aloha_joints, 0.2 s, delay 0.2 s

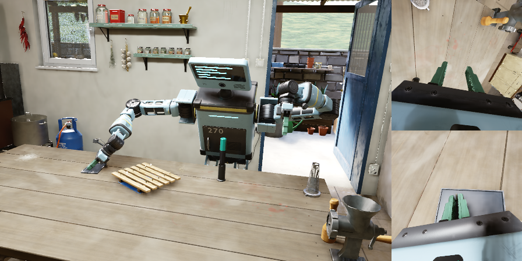R joints 94 89 -91 96 -147 59 100, 444 -710 19, 31 -65 -69, -90 -43 0, 9. L joints 154 70 -90 122 -84 95 142, 457 331 328, 42 0 -91, 91 0 42, 44. Torso joints 354. Base. Camera 1877 245 691, -94 -22 -26, -24 97 3
[2.681, 1.224, -1.569, 2.135, -1.459, 1.656, 2.486, 0.40, 1.638, 1.545, -1.589, 1.672, -2.563, 1.030, 1.744, 0.08, 0.354, 0.000, 0.000, 0.000]

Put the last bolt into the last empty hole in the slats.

[2.681, 1.224, -1.569, 2.135, -1.459, 1.656, 2.486, 0.40, 1.640, 1.550, -1.585, 1.678, -2.559, 1.035, 1.739, 0.00, 0.354, 0.000, 0.000, 0.000]
